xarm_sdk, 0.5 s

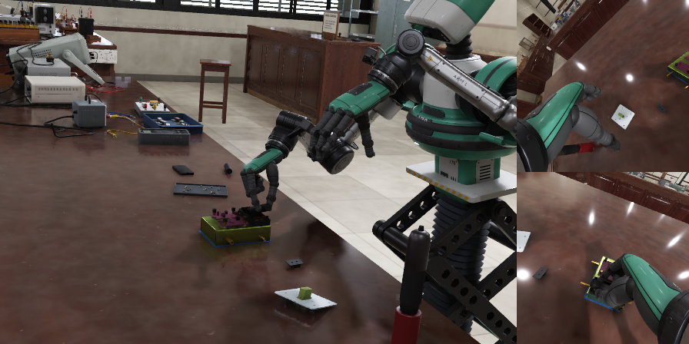R 548 8 79, -1 39 -92, 100 7 2, 5, tips 14 33 124, 18 59 127, 6 45 62, -10 43 56, -22 41 51. L 519 295 277, 0 0 -100, -100 0 0, 96, tips 15 12 123, 21 -106 124, 4 -106 125, -13 -107 122, -28 -104 102. Base. Camera 1100 1324 540, -36 -89 -26, -93 36 8
right.set_servo_cartesian([547.5, 8.1, 79.5, 179.0, -22.7, 94.6])
right.set_gripper_position(41)
right.move_thumb(14.0, 32.7, 124.4)
right.move_index(18.1, 59.5, 126.6)
right.move_middle(6.3, 45.1, 62.3)
right.move_ring(-9.9, 43.0, 55.9)
right.move_little(-21.7, 41.4, 50.9)
left.set_servo_cartesian([519.2, 295.2, 276.9, 179.7, 0.1, -89.9])
left.set_gripper_position(850)
left.move_thumb(15.0, 12.0, 123.1)
left.move_index(21.1, -105.7, 124.2)
left.move_middle(4.0, -106.2, 125.3)
left.move_ring(-12.5, -106.9, 121.5)
left.move_little(-28.1, -104.4, 102.2)
base.move(0.0, 0.0, 0.0)

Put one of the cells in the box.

right.set_servo_cartesian([547.4, 7.8, 66.8, 179.0, -22.7, 94.5])
right.set_gripper_position(0)
right.move_thumb(19.1, 52.7, 117.4)
right.move_index(18.8, 38.8, 118.1)
right.move_middle(6.3, 45.2, 62.3)
right.move_ring(-10.0, 43.2, 55.7)
right.move_little(-21.0, 40.6, 51.6)
left.set_servo_cartesian([519.2, 295.2, 276.9, 179.8, 0.1, -90.0])
